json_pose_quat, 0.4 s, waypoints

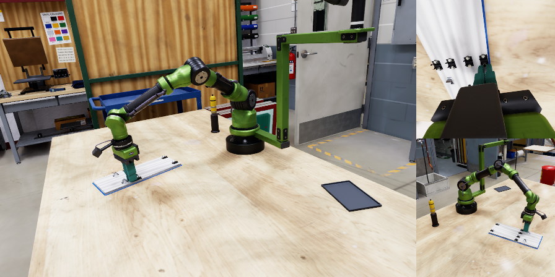R 510 53 26, -7 -3 -100, -30 95 -1, 6. Camera 621 1013 473, -38 -86 -33, -90 43 -8
{"arm": {"position": [0.510, 0.053, 0.026], "rotation": [0.036, 0.151, -0.988, 0.010], "gripper": 0.006}}

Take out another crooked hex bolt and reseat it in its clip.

{"arm": {"rotation": [0.036, 0.150, -0.988, 0.010], "gripper": 0.000}}
